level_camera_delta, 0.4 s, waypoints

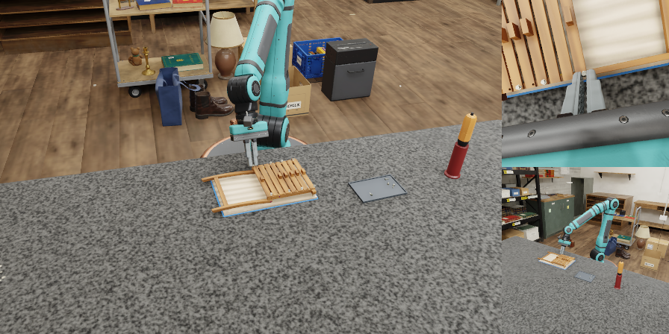R 8 811 1152, 12 89 -44, -96 -1 -28, 6. Base. Camera 855, 0 58 81, 100 0 0

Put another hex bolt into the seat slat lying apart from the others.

R500499500501500500514 B500500500
